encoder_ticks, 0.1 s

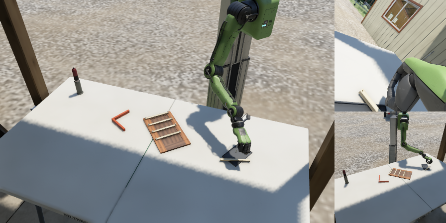R joints 0 27 76 -26 26, 518 -414 72, 26 -19 -95, 92 -23 30, 0, tips 17 39 106, 19 52 108, 7 43 69, -10 41 61. Torso joints 836. Base. Camera 1176 -1231 1197, -66 37 -65, 49 87 -1
2048,2352,2908,1754,2339,0,17,39,106,19,52,108,7,43,69,-10,41,61,836,0,0,2048

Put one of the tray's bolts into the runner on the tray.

2052,2346,2906,1754,2330,0,18,42,105,19,49,106,6,43,69,-10,41,61,836,3,0,2034
